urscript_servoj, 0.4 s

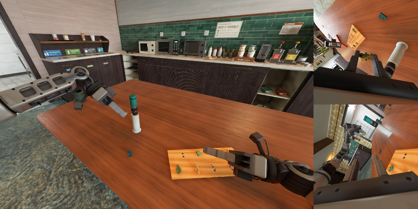R joints 45 53 -65 107 -22 41 -49, 395 -36 144, 0 100 0, 67 0 -75, 39. L joints 64 80 -55 98 -52 80 -22, 416 302 185, 10 -71 -70, 64 58 -50, 34. Torso joints 311. Base. Head 22 31. Camera 124 34 448, 80 32 -51, 37 -93 0
servoj([0.7935, 0.9250, -1.1351, 1.8649, -0.3911, 0.7176, -0.8491]) # right
rq_move(165) # right
servoj([1.1168, 1.3882, -0.9651, 1.7082, -0.9001, 1.3977, -0.3761]) # left
rq_move(177) # left
set_torso([0.311])
set_base([0.000, 0.000, 0.0000])
set_head([0.3803, 0.5324])

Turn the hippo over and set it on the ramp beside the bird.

servoj([0.8114, 0.9234, -1.1388, 1.8772, -0.3963, 0.7050, -0.8249]) # right
servoj([1.1277, 1.3253, -1.1083, 1.8471, -0.6470, 1.1120, 0.0227]) # left
rq_move(200) # left
set_torso([0.303])
set_base([0.000, 0.000, 0.0003])
set_head([0.3793, 0.5325])
